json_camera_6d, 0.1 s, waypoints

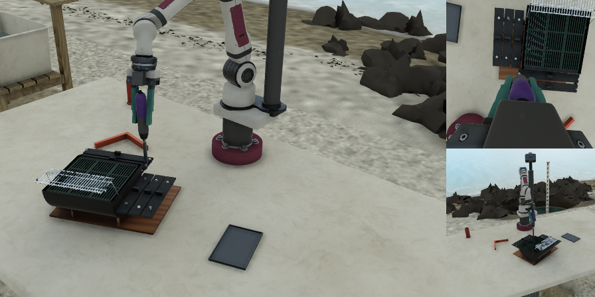R -222 -79 1377, -7 97 25, -97 -13 21, 29. Camera 839, 1 -87 -49
{"arm": {"position": [-0.222, -0.079, 1.377], "rotation": [-0.238, 0.228, -0.944, -0.969, -0.125, 0.214], "gripper": 0.029}}

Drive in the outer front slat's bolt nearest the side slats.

{"arm": {"position": [-0.222, -0.083, 1.375], "rotation": [-0.237, 0.226, -0.945, -0.969, -0.130, 0.212], "gripper": 0.000}}
